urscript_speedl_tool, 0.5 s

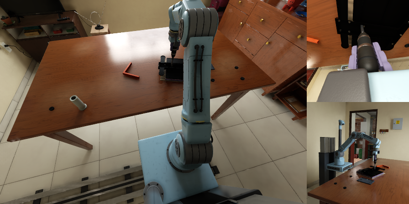R 123 446 702, -1 100 1, 97 0 24, 32. Base. Camera 624, 0 84 54, 100 0 0

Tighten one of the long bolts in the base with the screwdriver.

speedl(in_tool([0.000, 0.000, -0.002, 0.00, 0.00, 0.00]), a=5)
rq_move(255)
set_base([0.000, 0.000, 0.000])
